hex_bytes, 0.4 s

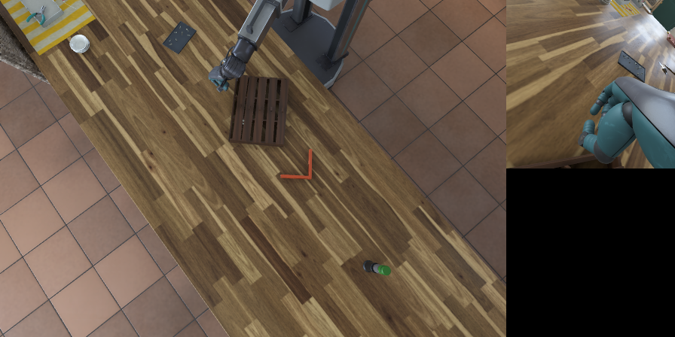R -166 1357 652, 10 98 -16, -79 18 59, 0, tips 18 35 104, 19 60 104, 6 36 87, -8 32 78, -19 32 70. Base. Camera 1434, -2 98 21, 100 2 0

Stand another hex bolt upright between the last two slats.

6B4C4773A7C38DFB7DFFF800800800800800800800800800800800800800800800800800800
